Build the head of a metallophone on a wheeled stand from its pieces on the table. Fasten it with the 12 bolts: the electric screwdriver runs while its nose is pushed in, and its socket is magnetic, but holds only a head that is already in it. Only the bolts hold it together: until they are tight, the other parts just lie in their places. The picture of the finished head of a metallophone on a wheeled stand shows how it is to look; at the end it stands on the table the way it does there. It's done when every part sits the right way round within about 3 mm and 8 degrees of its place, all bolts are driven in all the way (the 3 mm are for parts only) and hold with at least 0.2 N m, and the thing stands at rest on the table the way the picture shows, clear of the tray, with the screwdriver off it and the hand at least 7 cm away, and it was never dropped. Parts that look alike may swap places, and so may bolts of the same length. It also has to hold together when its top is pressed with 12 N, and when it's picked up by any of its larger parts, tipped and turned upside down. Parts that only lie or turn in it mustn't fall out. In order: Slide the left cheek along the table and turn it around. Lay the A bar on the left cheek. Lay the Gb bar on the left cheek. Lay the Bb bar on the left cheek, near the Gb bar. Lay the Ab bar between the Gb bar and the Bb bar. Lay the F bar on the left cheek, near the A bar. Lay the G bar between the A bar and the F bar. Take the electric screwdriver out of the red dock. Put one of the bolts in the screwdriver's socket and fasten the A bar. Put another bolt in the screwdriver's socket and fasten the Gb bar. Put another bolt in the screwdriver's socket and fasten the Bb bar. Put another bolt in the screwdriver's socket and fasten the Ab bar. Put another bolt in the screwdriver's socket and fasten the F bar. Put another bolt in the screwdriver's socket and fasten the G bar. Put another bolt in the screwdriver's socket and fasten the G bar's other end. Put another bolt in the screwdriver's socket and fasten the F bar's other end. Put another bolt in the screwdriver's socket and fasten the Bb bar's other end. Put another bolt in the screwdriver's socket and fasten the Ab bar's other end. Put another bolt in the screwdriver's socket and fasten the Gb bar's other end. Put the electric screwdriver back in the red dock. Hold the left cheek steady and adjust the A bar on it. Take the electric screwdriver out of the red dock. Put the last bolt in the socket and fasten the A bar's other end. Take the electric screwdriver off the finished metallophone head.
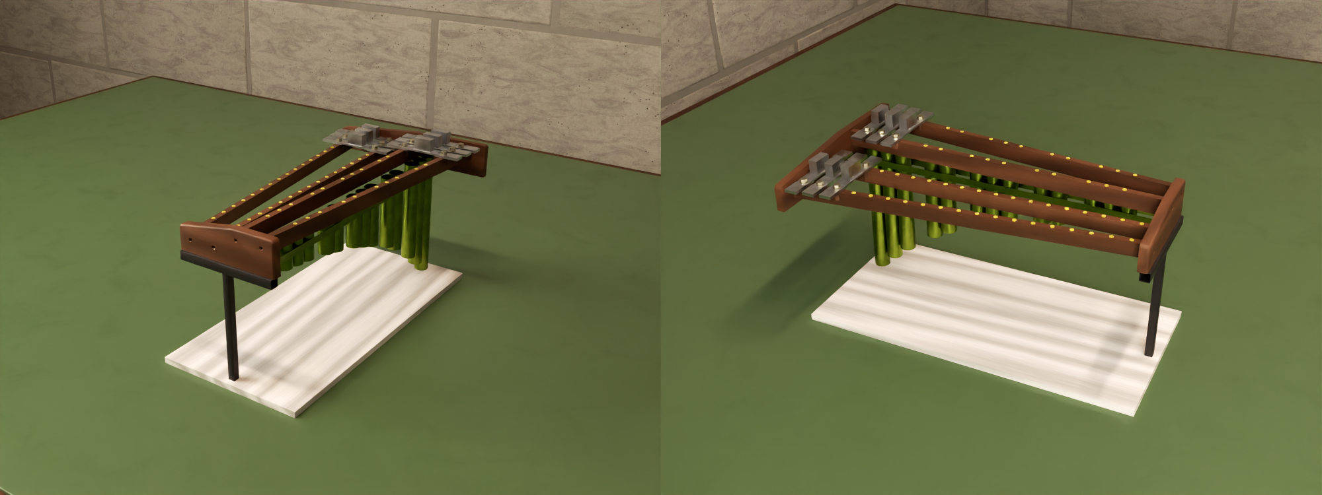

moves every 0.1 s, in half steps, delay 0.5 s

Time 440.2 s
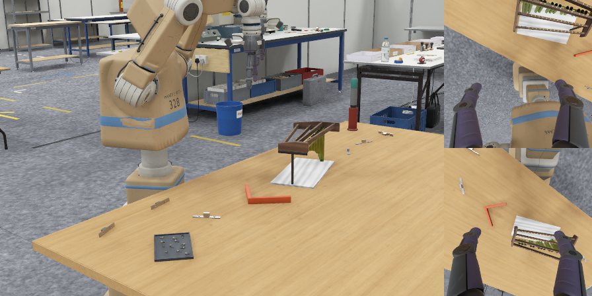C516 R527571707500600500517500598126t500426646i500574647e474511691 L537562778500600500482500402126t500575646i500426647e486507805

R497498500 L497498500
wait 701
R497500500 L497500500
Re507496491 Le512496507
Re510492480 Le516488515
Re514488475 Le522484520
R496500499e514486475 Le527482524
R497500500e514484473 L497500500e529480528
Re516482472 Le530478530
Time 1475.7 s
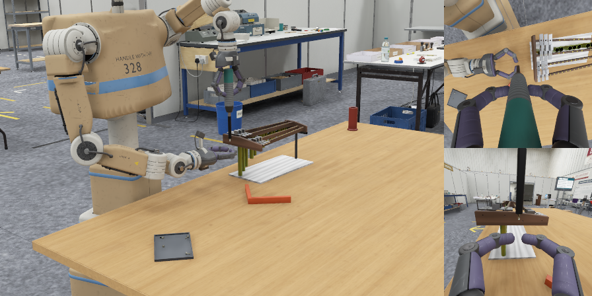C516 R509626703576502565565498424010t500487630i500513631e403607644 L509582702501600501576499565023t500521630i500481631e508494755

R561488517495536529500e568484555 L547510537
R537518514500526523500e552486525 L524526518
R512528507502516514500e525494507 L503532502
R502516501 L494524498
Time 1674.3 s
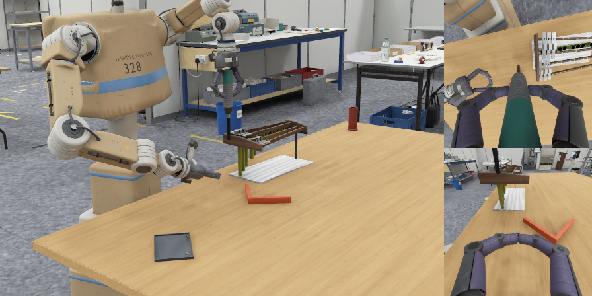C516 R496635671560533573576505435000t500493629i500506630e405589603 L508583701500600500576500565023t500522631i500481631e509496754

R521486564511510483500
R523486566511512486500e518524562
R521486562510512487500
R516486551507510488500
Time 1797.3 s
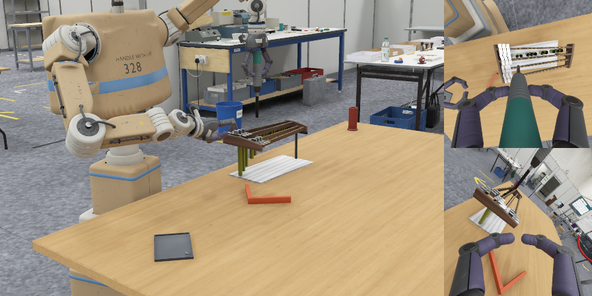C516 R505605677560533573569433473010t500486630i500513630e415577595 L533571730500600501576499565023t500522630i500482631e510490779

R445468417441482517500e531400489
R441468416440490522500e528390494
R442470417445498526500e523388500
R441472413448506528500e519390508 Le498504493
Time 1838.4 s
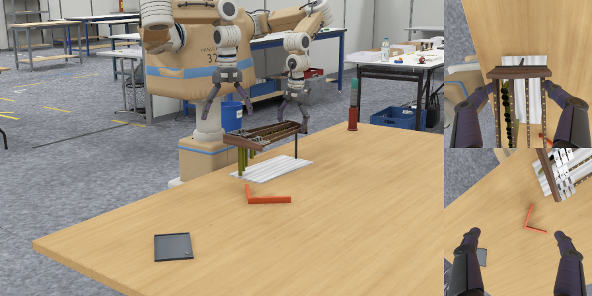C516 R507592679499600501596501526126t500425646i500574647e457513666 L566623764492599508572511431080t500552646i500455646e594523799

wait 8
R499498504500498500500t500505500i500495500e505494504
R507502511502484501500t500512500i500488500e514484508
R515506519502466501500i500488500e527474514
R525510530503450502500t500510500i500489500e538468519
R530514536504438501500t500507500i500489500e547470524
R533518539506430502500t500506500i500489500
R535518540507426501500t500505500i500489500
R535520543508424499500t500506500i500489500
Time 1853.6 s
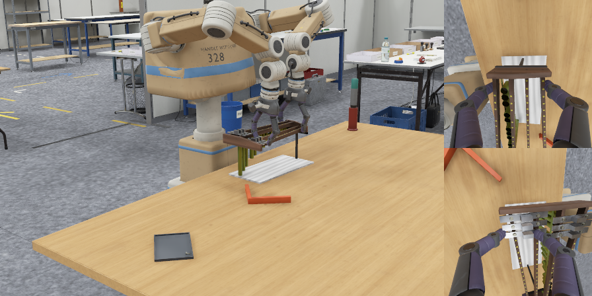C516 R536621712488598514437481575046t500471646i500534647e501521686 L566623765493599508571511431080t500552646i500455646e594523799

Rt500497500i500494499
Rt500488501i500506500
Rt500487501i500508500
Rt500489500i500509499
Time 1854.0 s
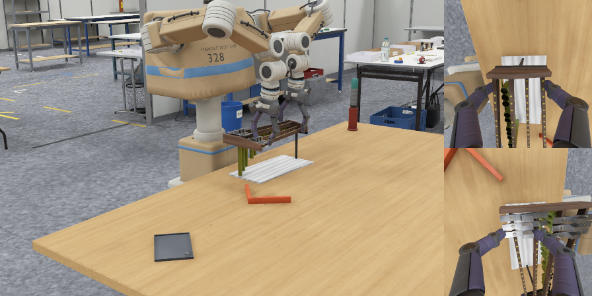C516 R536621712487598514434481573046t500471646i500534647e501521687 L566622765492599508571511431080t500552646i500455646e594523799

Rt500496500i500505500
Ri500501500
Rt500501500
hold
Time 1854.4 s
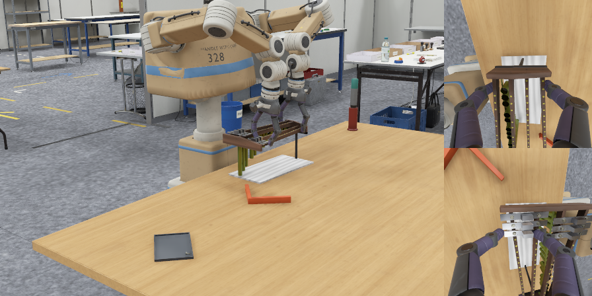C516 R536621712487598514433481572062t500460646i500539647e502521687 L566622765492599508571511431080t500552646i500455646e594523799

R497494500
R497476500500498500500
R500458500500496500500
R499454502500492500500
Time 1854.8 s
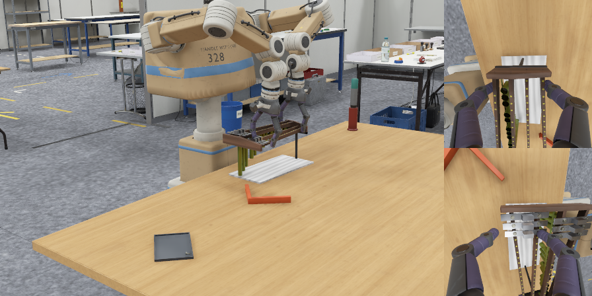C516 R536621712487598513433481572067t500458646i500542647e502521687 L566622765492599508571511431080t500552646i500455646e594523799

R499460502500492500500
R499476502500494500500e498482509
Li500538491
hold
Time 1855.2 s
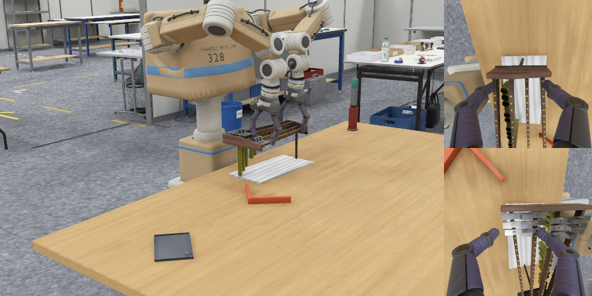C516 R537615712487598513431481570066t500458646i500541647e501518688 L566622764492599508571511431080t500552646i500455646e594523799

hold
hold
hold
hold
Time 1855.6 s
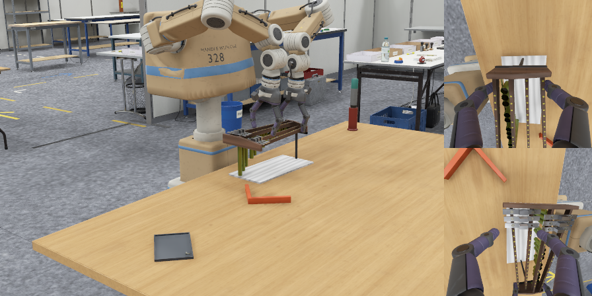C516 R537612712486598513429481568066t500458646i500541647e500514689 L566622765492599508571511431080t500552646i500455646e594523799

hold
hold
hold
hold
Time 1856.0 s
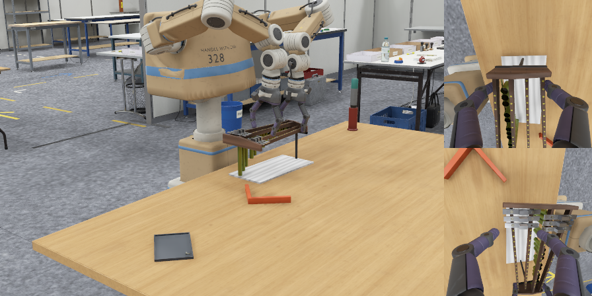C516 R537612712486598513429481568066t500458646i500541647e500514689 L566622764492599508571511431080t500552646i500455646e594523799

hold
hold
hold
hold
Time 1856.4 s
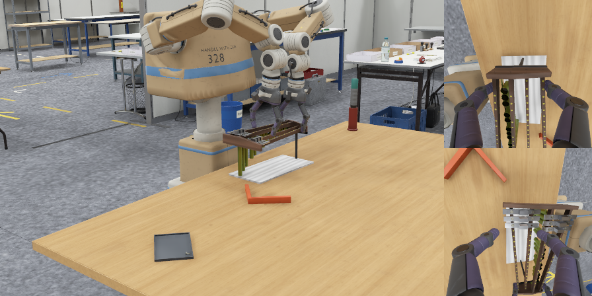C516 R537612712486598513429481568066t500458646i500541647e500514689 L566622764492599508571511431080t500552646i500455646e594523799

hold
hold
hold
Lt500473497i500539490
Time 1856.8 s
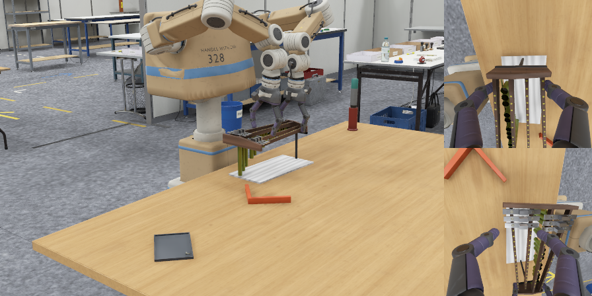C516 R537612712486598513429481568066t500458646i500541647e500514689 L566622764492599508571511431080t500552646i500455646e594523799

hold
hold
hold
hold
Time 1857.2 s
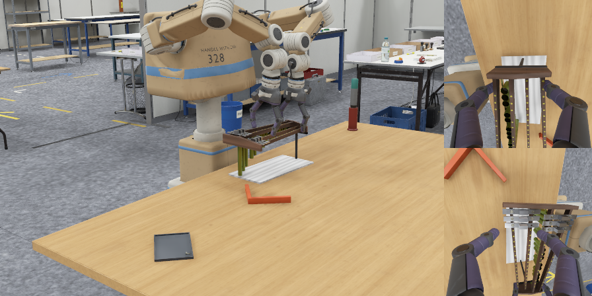C516 R537612712486598513429481568066t500458646i500541647e500514689 L566622764493599508571511431077t500550646i500457646e594523799

hold
hold
hold
hold
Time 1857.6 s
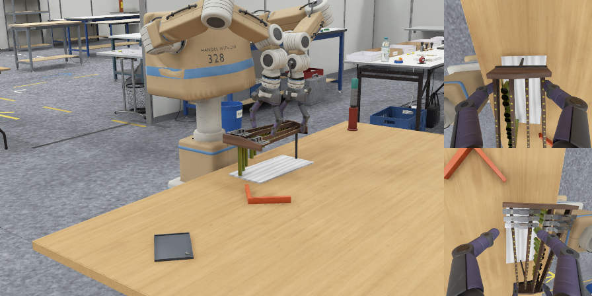C516 R537612712486598513429481568066t500458646i500541647e500514689 L566622764493599508571511431077t500550646i500457646e594523799

hold
hold
hold
hold
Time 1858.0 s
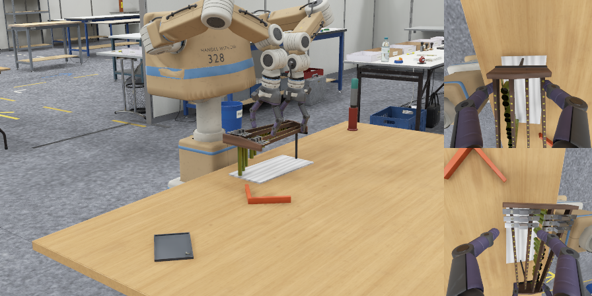C516 R537612712486598513429481568066t500458646i500541647e500514689 L566622764493599508571511431077t500550646i500457646e594523799

hold
hold
hold
hold
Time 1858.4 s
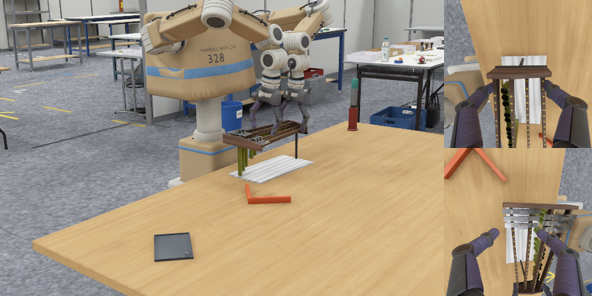C516 R537612712486598513429481568066t500458646i500541647e500514689 L566622764493599508571511431077t500550646i500457646e594523799

hold
hold
hold
hold
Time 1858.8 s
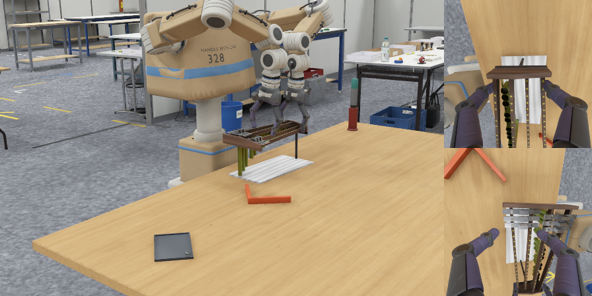C516 R537612712486598513429481568066t500458646i500541647e500514689 L566622764493599508571511431077t500550646i500457646e594523799

hold
hold
hold
hold
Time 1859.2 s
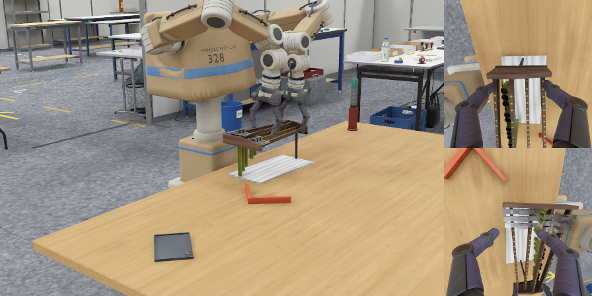C516 R537612712486598513429481568066t500458646i500541647e500514689 L566622764493599508571511431077t500550646i500457646e594523799

hold
hold
hold
hold
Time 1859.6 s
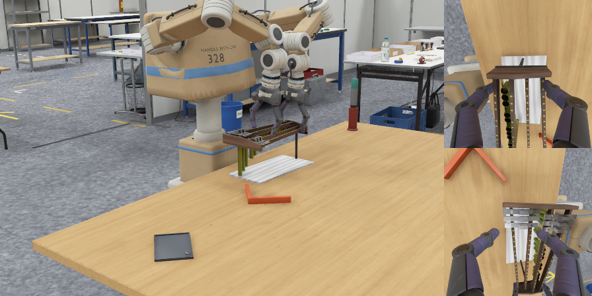C516 R537612712486598513429481568066t500458646i500541647e500514689 L566622764493599508571511431077t500550646i500457646e594523799

hold
hold
hold
hold
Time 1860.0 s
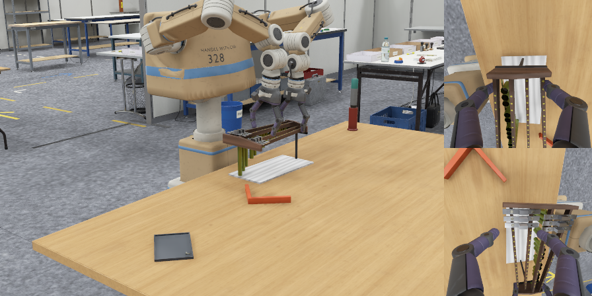C516 R537612712486598513429481568066t500458646i500541647e500514689 L566622764493599508571511431077t500550646i500457646e594523799

hold
hold
hold
hold
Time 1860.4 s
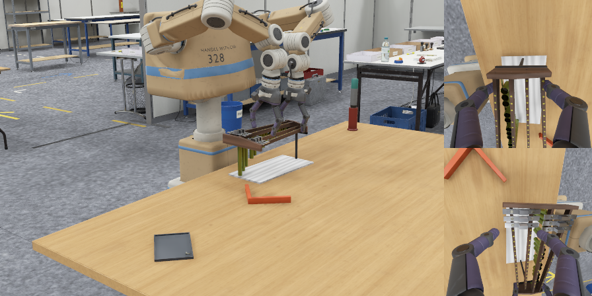C516 R537612712486598513429481568066t500458646i500541647e500514689 L566622764493599508571511431077t500550646i500457646e594523799

R496506502
R496522505
R496532505
R495530504
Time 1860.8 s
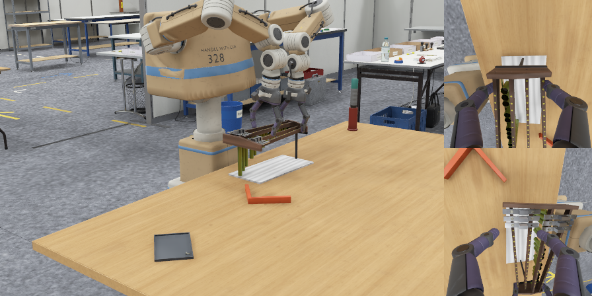C516 R537612712486598513429481568066t500458646i500541647e500514689 L566622764493599508571511431077t500550646i500457646e594523799

R495524504
R498518503
R498512503
hold
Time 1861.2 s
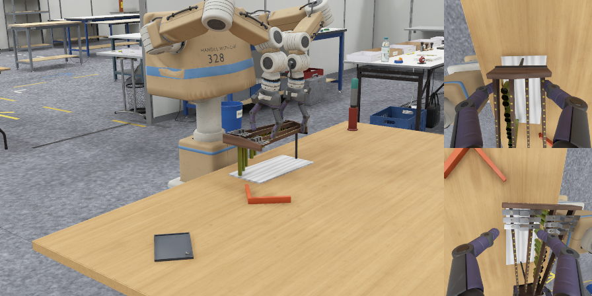C516 R536617713486598513429481568066t500458646i500541647e501517689 L566622764493599508571511431077t500550646i500457646e594523799

hold
hold
Rt500505500i500495500
hold
